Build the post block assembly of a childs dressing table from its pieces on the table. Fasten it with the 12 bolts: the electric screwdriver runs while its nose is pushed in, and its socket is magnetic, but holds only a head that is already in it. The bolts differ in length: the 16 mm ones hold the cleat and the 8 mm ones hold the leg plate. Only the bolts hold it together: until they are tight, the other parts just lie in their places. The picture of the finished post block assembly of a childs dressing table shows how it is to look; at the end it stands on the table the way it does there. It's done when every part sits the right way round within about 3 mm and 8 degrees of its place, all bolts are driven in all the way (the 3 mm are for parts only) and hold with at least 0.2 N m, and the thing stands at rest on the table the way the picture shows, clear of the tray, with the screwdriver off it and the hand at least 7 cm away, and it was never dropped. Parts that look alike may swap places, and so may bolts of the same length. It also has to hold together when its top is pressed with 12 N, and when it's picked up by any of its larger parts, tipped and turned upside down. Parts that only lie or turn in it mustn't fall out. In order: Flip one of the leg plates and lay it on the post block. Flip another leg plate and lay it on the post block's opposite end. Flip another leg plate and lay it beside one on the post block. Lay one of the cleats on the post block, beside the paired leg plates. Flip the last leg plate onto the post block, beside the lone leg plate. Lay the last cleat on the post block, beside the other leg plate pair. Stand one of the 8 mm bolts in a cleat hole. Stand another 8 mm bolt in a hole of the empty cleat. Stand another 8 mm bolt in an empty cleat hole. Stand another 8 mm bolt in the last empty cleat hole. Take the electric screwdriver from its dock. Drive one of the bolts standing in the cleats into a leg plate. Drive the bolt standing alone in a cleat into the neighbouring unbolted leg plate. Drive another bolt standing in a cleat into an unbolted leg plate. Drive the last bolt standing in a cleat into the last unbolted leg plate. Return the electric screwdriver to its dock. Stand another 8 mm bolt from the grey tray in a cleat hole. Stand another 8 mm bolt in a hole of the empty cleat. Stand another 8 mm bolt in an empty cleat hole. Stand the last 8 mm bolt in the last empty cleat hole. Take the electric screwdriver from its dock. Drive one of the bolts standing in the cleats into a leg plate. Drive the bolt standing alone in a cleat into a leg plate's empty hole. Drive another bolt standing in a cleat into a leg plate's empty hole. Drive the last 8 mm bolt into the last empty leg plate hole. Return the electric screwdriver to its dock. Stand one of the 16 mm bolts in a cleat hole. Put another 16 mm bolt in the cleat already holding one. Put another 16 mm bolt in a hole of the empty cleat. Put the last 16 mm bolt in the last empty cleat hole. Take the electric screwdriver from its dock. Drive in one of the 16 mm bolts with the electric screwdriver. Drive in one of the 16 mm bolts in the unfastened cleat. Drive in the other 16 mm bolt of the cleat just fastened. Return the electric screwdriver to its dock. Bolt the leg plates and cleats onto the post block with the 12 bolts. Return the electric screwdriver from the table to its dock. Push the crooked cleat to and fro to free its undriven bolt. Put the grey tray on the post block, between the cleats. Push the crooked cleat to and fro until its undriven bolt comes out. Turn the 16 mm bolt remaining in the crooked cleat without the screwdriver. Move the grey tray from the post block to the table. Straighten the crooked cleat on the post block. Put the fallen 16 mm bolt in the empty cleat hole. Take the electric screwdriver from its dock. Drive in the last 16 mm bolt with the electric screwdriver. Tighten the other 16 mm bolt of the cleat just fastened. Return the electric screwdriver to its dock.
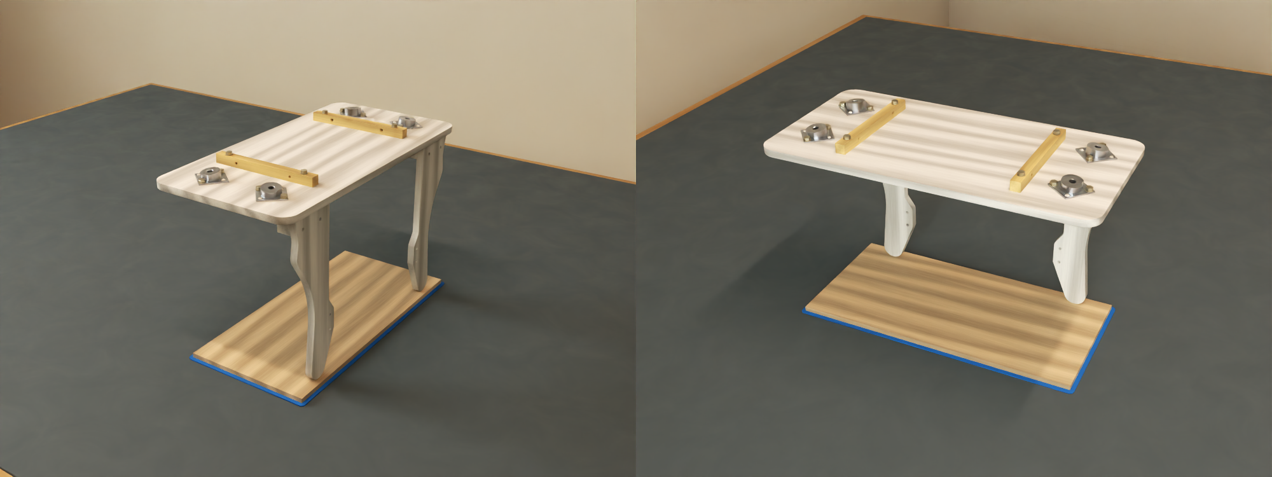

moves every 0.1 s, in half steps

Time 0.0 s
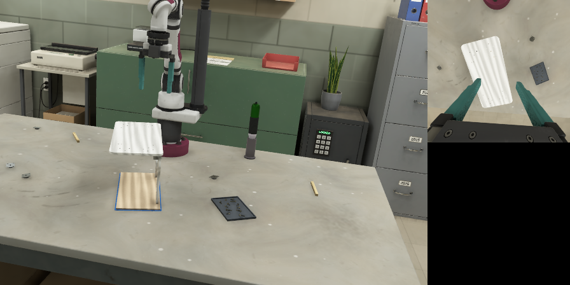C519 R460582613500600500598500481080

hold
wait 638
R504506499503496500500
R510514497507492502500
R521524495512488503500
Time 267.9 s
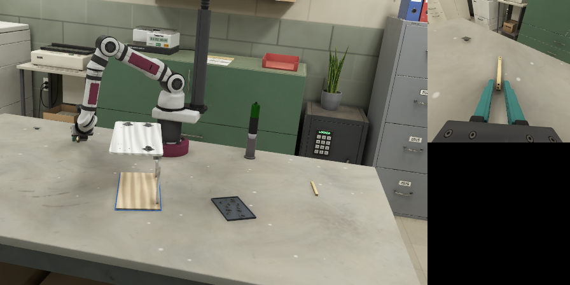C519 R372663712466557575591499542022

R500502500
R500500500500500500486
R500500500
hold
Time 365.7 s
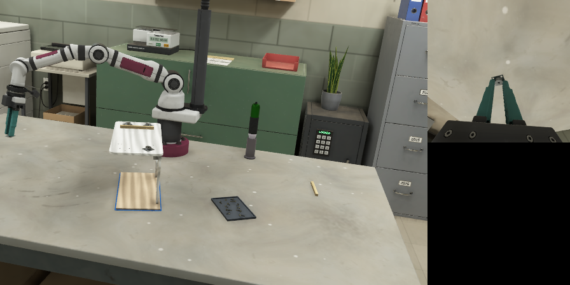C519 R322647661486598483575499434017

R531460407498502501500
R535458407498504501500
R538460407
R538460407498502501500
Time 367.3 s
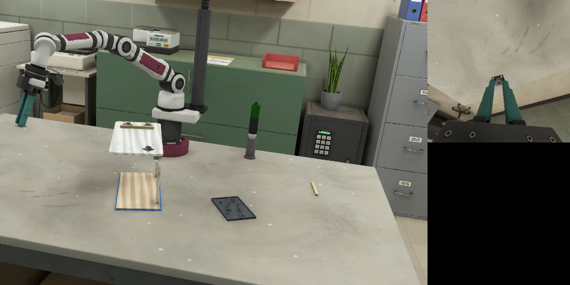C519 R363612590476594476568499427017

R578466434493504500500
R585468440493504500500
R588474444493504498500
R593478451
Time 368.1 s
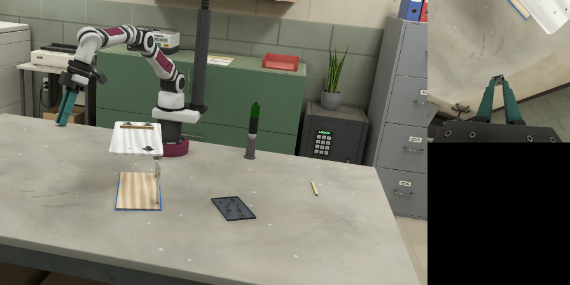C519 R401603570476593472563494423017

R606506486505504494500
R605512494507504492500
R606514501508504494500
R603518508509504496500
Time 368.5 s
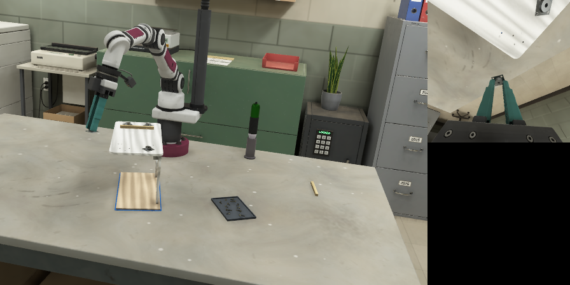C519 R424605568478595477560495420017

R597520513510506497500
R582526516510504497500
R564532515508504497500
R541532512506502498500
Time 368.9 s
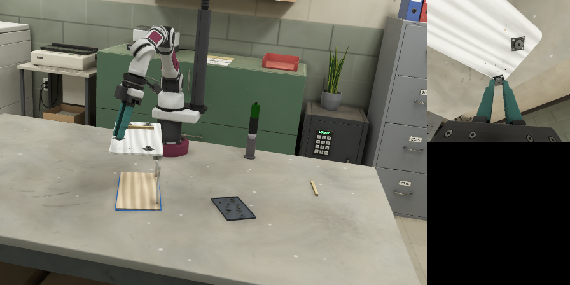C519 R441610571478596484557499418017

R523528508
R508522504
R503516500
R500508500
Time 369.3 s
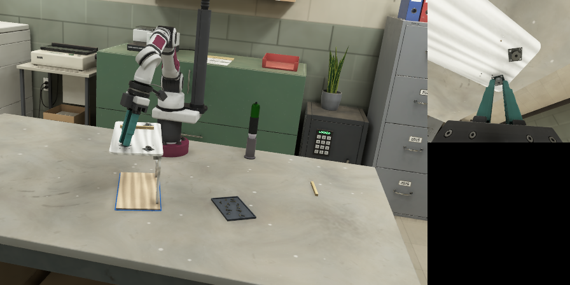C519 R444615572479597485557500418017

hold
hold
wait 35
R498502501
R500506503500500497500
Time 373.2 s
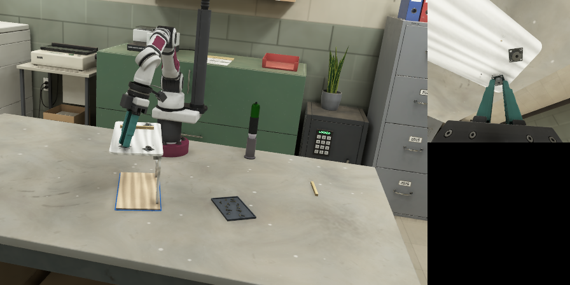C519 R444615573479597485557500418017

R498506504
R498506504500500497500
R498506501
R500506500
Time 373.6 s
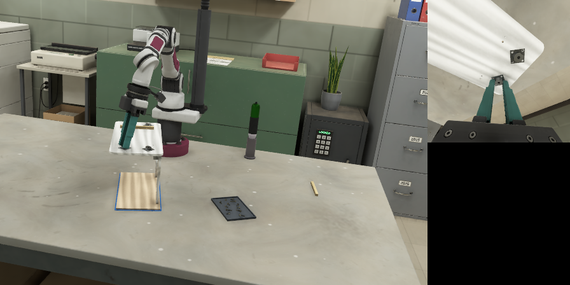C519 R443617573480597485557499418017

R500504500
R500504500
R500504500
hold
R500504500
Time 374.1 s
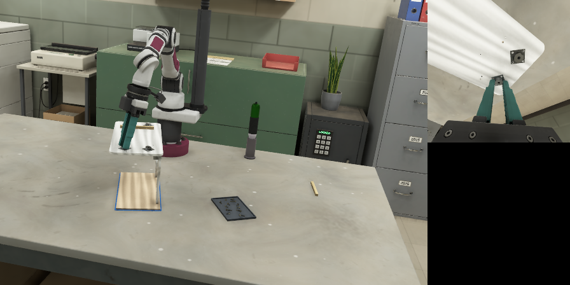C519 R443617573480597485557499418017

hold
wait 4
R500502500500500500515
hold
hold
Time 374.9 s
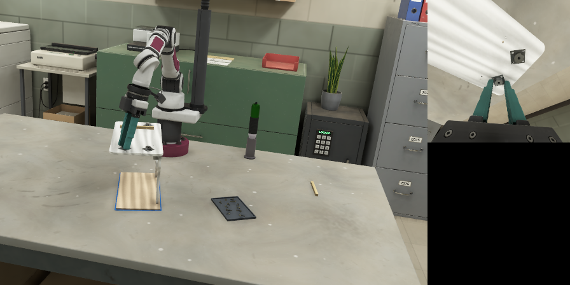C519 R443617573480597485557499418024

hold
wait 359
R500498500
R500492500
R503484498500498500500
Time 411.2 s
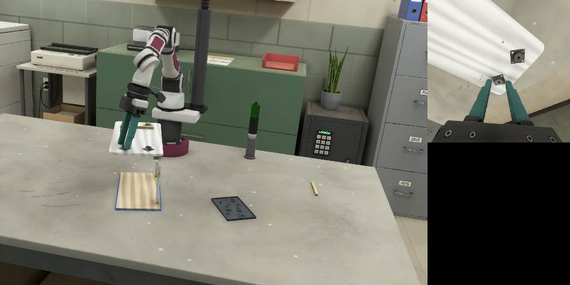C519 R443616573480597485557499418032

R512474493
R529472489498496501500
R551476482495490504500
R571484478494486505500
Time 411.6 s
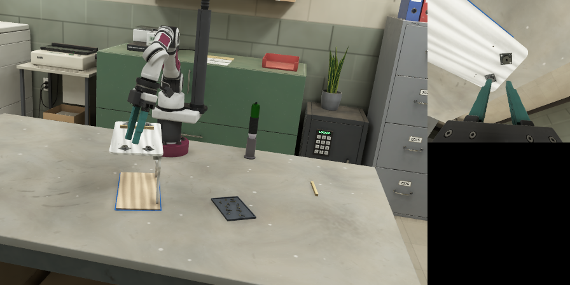C519 R449611571480596483560499420032

R590490473492484503500
R600496471492484503500
R605500474492482503500
R605502480492482503500
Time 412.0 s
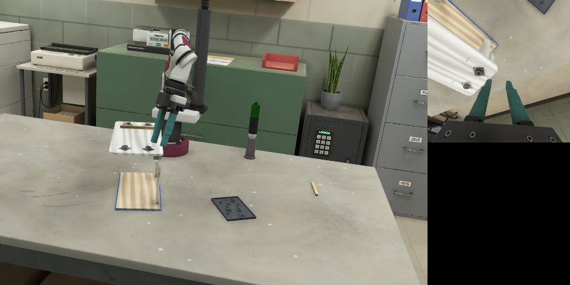C519 R472610565479594475571497429032

R606504486491482502500
R607504493493482500500
R608504497493482500500
R607506500493482500500
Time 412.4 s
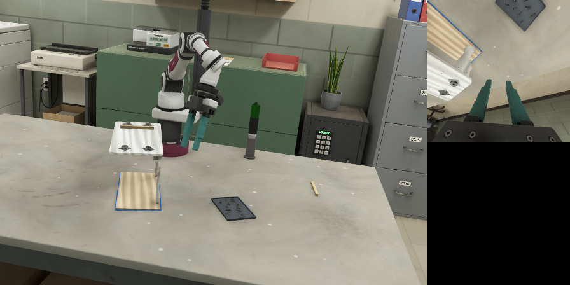C519 R491611564480593468578495438032

R606510506493482500500
R606512511494482502500
R605514517496482501500
R604514520494482499500
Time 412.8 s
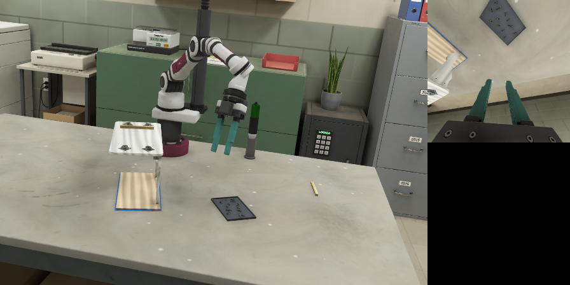C519 R514613567483591462585494448032

R602514527494482499500
R599516533497482500500
R599516536498482501500
R599518539498482501500
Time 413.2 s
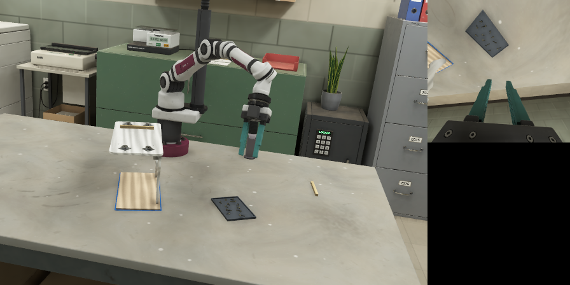C519 R537616574488590457592494461032

R596518546497482500500
R591520552497482500500
R588524554498482501500
R586526556498482501500
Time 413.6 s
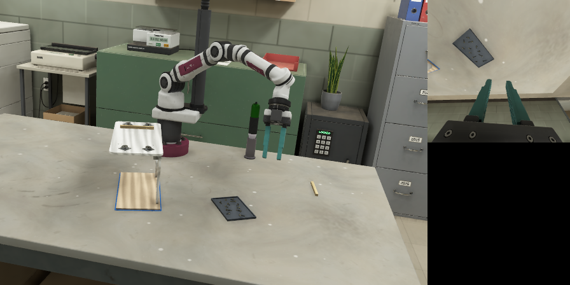C519 R556621585492589454596495473032

R584528560498482501500
R583528565498482501500
R577528567498482501500
R572526571498482501500
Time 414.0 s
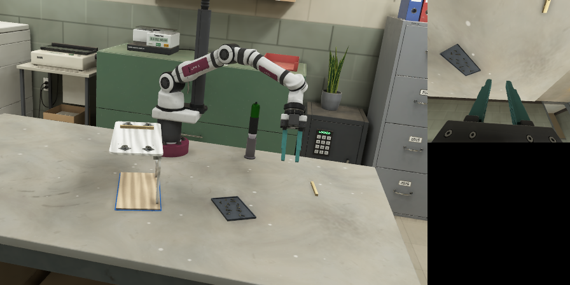C519 R573627599497588452599496486032

R571528572500482503500
R568528572500482503500
R566530576501480502500
R565532581500480500500
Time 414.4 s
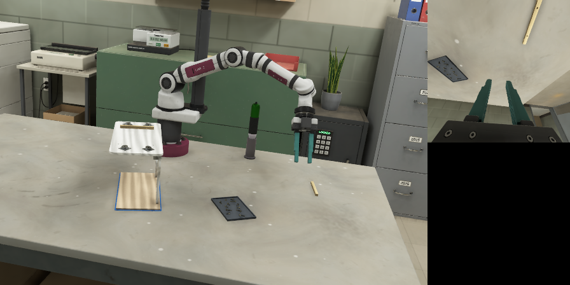C519 R585632613501587451600498498032

R563536585498482501500
R560536588498482501500
R553538588500482503500
R547538587501482502500
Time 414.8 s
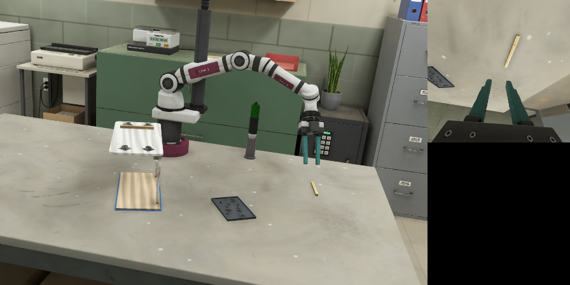C519 R599641634506587450599500512032

R542540581500484500500
R536538568500486500500
R525536551500488500500
R517530532500492500500
